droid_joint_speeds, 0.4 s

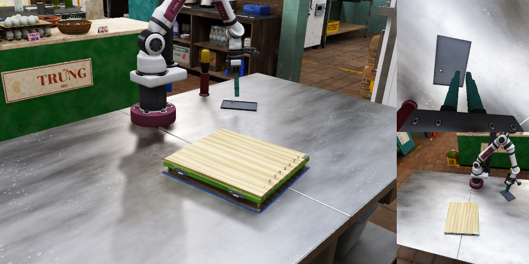R joints -73 30 119 -23 35 -144, 130 329 67, 13 -1 -99, 64 -76 9, 13. Camera 1113 -875 559, -65 65 -40, 70 71 2

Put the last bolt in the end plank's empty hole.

[-0.14, 0.37, -0.32, 0.45, -0.01, -0.48, 0.84]
